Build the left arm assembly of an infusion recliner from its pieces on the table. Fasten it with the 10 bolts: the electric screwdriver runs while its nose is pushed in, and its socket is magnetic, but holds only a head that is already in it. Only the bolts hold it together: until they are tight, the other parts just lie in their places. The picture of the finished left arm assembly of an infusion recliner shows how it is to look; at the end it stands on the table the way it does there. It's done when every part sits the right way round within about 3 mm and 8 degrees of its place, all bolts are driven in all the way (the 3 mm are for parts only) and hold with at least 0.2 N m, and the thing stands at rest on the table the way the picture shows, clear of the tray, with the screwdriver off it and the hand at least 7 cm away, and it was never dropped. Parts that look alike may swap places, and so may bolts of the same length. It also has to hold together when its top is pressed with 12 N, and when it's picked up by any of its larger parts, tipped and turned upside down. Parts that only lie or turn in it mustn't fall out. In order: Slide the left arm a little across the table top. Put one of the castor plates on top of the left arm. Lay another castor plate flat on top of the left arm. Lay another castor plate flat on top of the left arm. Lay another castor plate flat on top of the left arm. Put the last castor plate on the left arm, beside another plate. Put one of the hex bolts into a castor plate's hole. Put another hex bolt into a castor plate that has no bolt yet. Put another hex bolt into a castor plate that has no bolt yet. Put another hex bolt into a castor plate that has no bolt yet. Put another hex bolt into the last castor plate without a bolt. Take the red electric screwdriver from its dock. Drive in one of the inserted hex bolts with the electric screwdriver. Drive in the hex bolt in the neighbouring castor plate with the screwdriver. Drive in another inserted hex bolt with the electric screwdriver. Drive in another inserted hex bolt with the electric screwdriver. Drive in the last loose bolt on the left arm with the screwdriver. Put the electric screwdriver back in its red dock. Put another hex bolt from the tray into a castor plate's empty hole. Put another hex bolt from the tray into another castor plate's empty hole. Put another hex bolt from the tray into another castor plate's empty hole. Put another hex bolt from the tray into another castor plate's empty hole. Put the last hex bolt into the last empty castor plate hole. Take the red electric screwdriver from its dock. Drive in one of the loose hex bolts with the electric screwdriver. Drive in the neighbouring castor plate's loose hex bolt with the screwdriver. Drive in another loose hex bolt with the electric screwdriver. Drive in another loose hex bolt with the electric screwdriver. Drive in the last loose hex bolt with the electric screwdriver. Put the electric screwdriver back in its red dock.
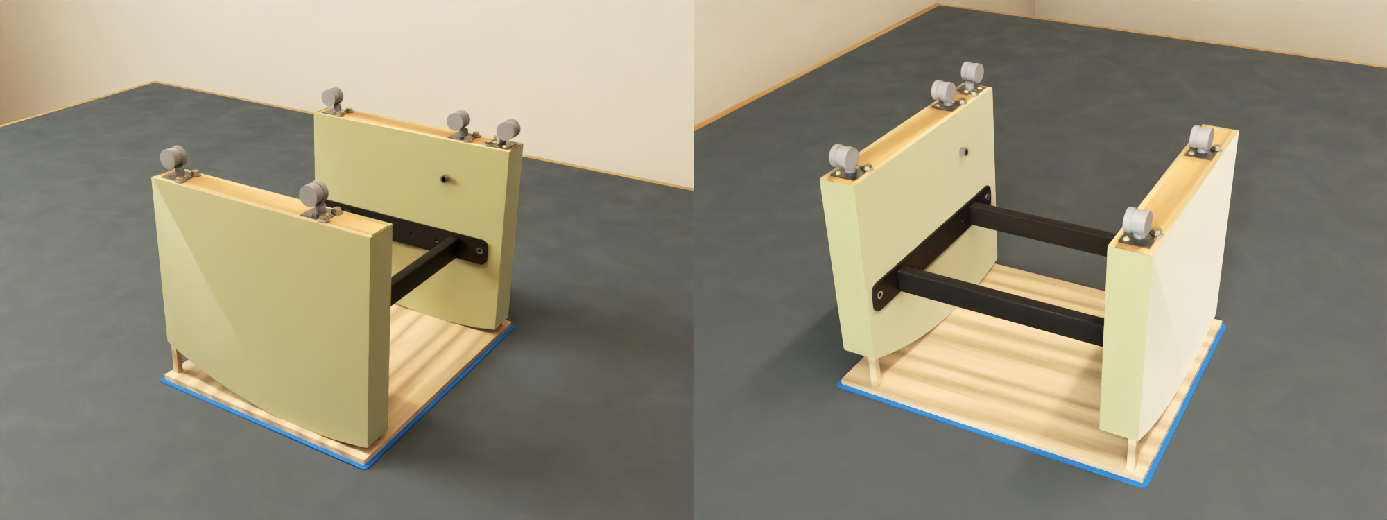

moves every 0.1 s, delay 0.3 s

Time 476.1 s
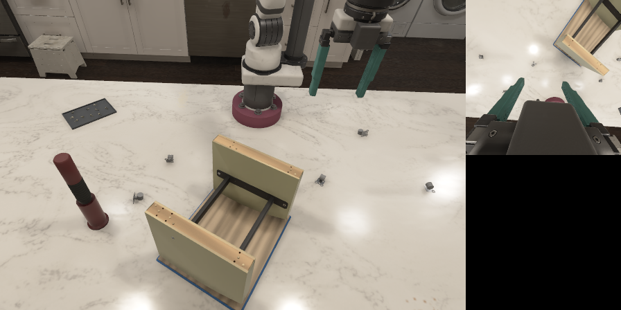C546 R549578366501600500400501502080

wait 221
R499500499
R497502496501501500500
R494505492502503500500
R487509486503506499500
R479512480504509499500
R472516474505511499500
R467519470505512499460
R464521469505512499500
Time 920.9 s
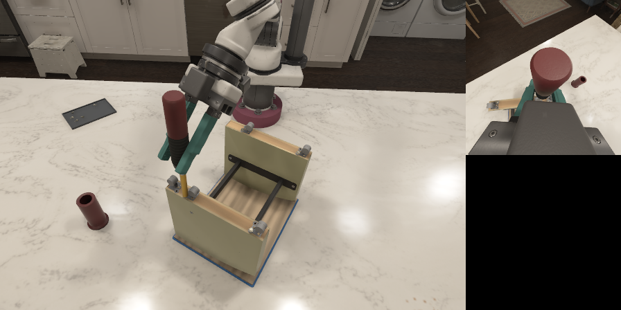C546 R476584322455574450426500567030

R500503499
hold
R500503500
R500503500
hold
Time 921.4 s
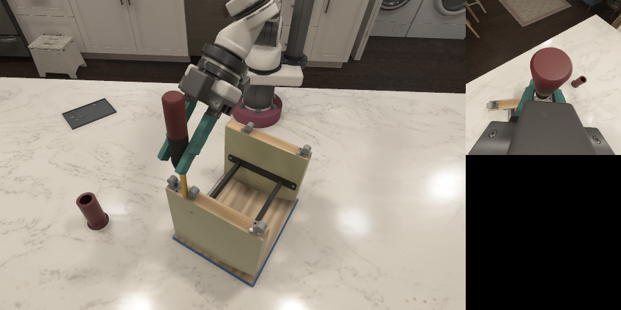C546 R476584322455574450426500567030

R500504500
hold
hold
hold
hold
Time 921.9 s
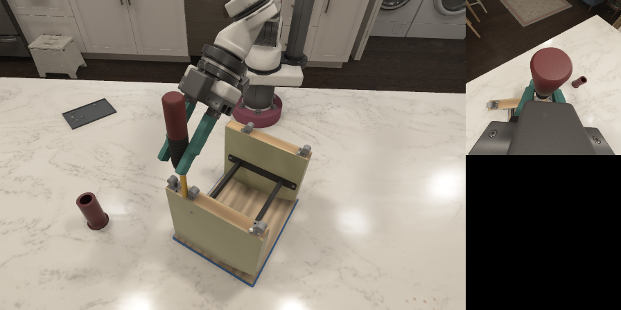C546 R476584322455574449425500566030

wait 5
R500500500
R500492500
R501483500
R501473498
R507471494500497500500
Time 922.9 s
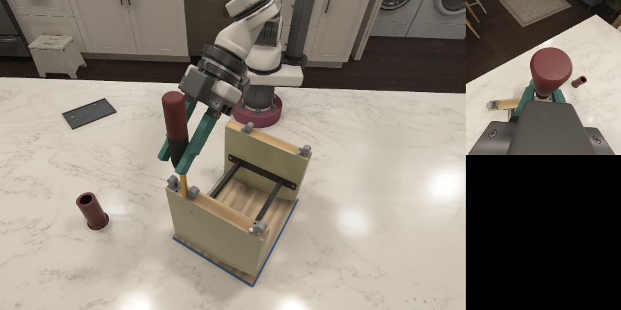C546 R476584322455574450426500567030

R520479486500493500500
R531488480499489500500
R537495477499487500500
R540498476500486500500
R541500476500486499500
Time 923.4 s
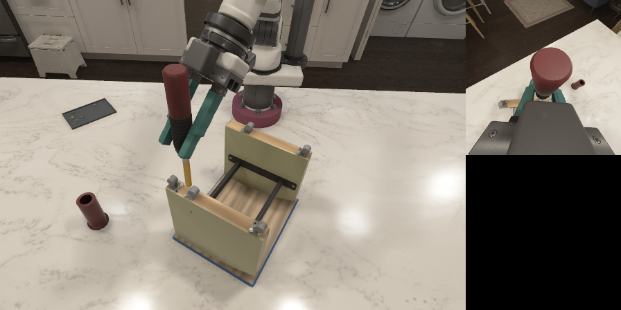C546 R480573319458575448423500563030

R538503479500487499500
R531507483500489499500
R523510488499492500500
R512510494499495500500
R504509499
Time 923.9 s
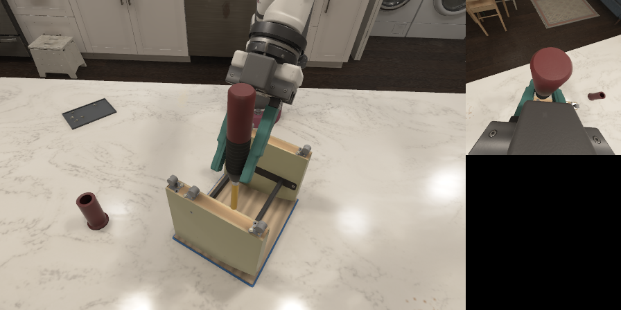C546 R500572307471575440410500544030

hold
hold
hold
hold
hold
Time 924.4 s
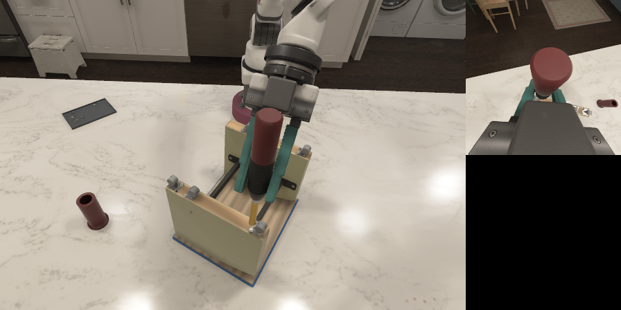C546 R506577304476574438407501536030

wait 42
R501501500
R501503500
R500506500
R499508500
R499508500
R500506500
R500504501
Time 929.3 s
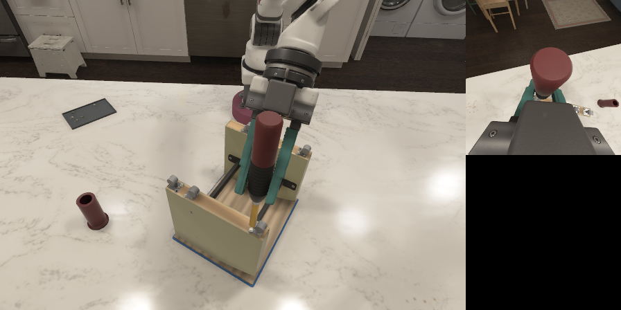C546 R506578304476575438407501536030

R500502501
R500501501
hold
R500500501
R500501501
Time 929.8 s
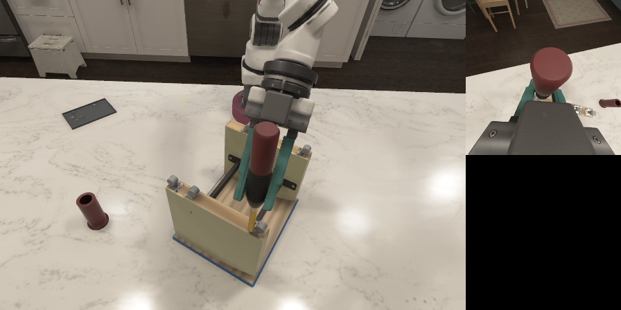C546 R506582304476575438407501536030

hold
hold
hold
hold
hold
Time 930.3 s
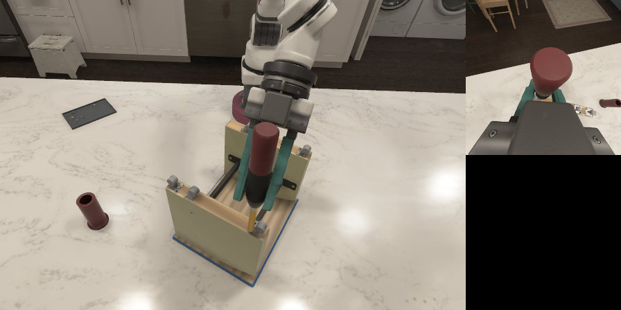C546 R506582304476574437407501536030

hold
hold
hold
hold
R501502501
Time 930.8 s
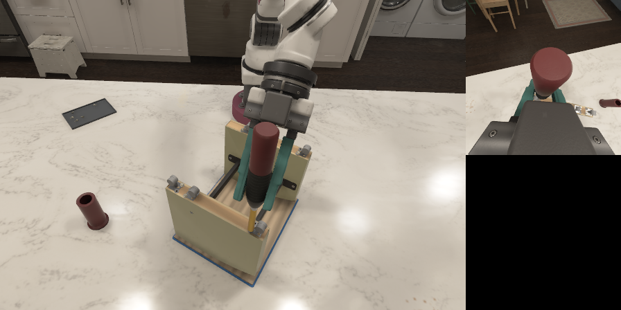C546 R506582304476574437407501536030

R500502502
hold
R498502501
hold
R499502500
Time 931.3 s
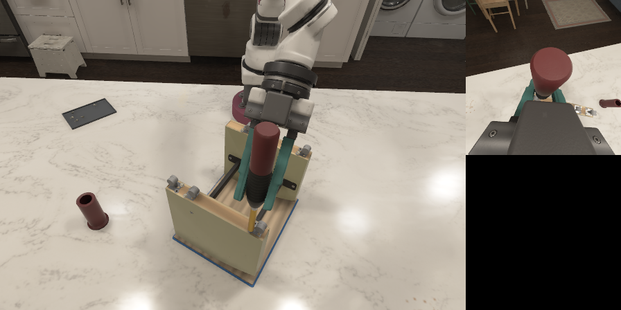C546 R506582304476574437407501536030

R499502499
R499502498
R500502498
R501501499
R501501499
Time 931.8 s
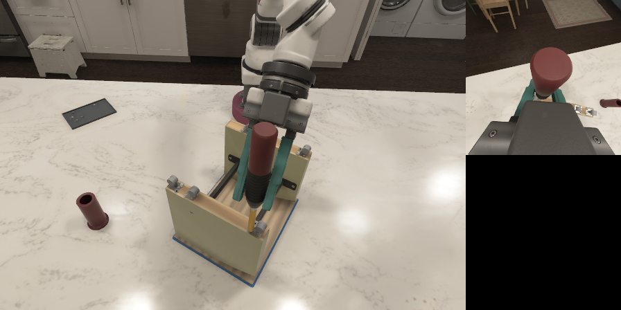C546 R505582304477574437407501536030

R502501499
R502501500
hold
R501501501
R500501502
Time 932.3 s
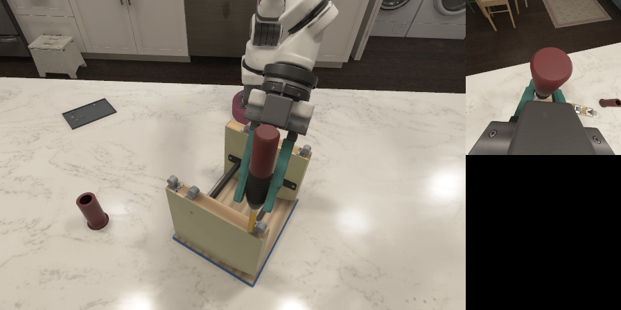C546 R506582304476575438407500536030

R499501501
hold
hold
hold
hold
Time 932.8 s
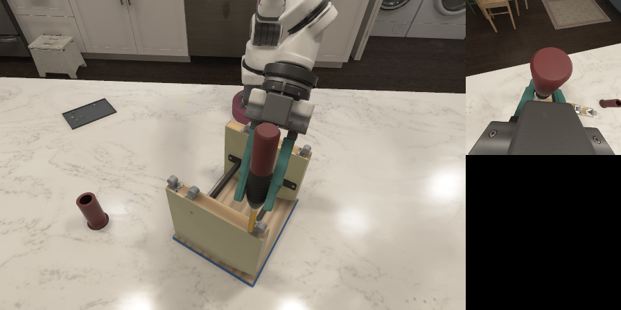C546 R506582304476574437407501536030

hold
hold
hold
hold
hold
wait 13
